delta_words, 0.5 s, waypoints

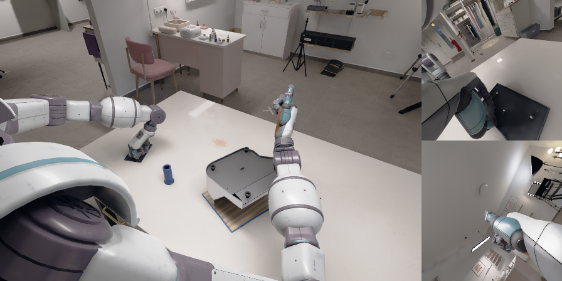R 207 461 811, -59 -29 75, 80 -34 50, 0, tips 84 117 98, 32 55 90, 7 56 87. L -384 877 958, -4 100 4, 66 0 76, 0, tips 24 -50 133, 28 -66 135, 9 -55 84. Base. Camera 884, -1 63 78, 100 1 0

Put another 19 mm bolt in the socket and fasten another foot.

R right 0 tipaway 0t498501500i500500496m500501495 L up 16 tipaway 0t501498499i500503499m500501501 B500500500
